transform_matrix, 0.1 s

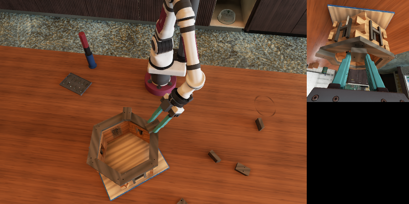R 353 5 199, 37 -52 -77, 81 59 -1, 33. Camera 707 46 936, -53 -6 -85, -12 99 0
matrix: -0.455 0.809 0.371 0.353 0.622 0.587 -0.518 0.005 -0.637 -0.005 -0.771 0.199; gripper: 0.033

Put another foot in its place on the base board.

matrix: -0.453 0.812 0.368 0.353 0.624 0.584 -0.519 0.005 -0.637 -0.005 -0.771 0.194; gripper: 0.023
